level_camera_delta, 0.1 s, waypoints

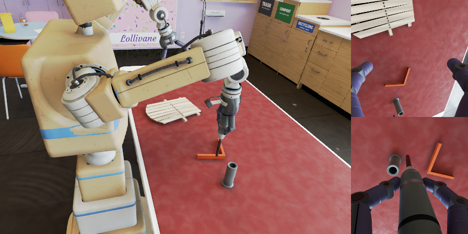R 204 492 677, 3 100 8, -27 -7 96, 25, tips 0 -18 145, 0 24 147. L 36 407 1100, 41 90 11, 83 -42 36, 109, tips 0 63 146, 0 -62 147. Base. Camera 758, 3 56 83, 100 -6 0

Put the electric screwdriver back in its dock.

R553496476500500500485t500525487i500461481 L500500501500500500499t500500500i500500500 B500499500
